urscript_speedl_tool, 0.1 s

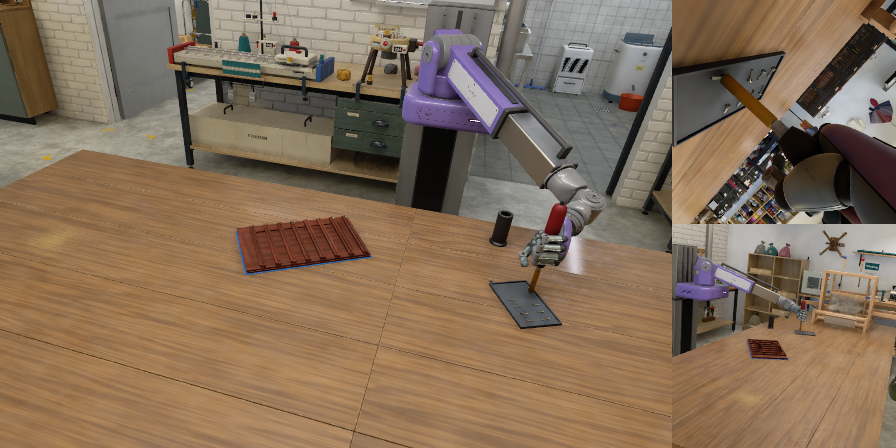R 423 544 817, -99 9 -8, 10 19 -98, 0, tips 36 64 103, 19 31 74, 5 29 74, -9 26 68, -20 28 66. Base. Camera 663, 3 52 86, 100 -5 0

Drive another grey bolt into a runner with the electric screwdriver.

speedl(in_tool([0.008, -0.037, -0.004, 0.28, 0.01, 0.05]), a=5)
rq_move(255)
set_thumb([0.000, 0.000, 0.000])
set_index([0.000, 0.000, 0.000])
set_middle([0.000, 0.000, 0.000])
set_ring([0.000, 0.000, 0.000])
set_little([0.000, 0.000, 0.000])
set_base([0.000, 0.000, 0.00])
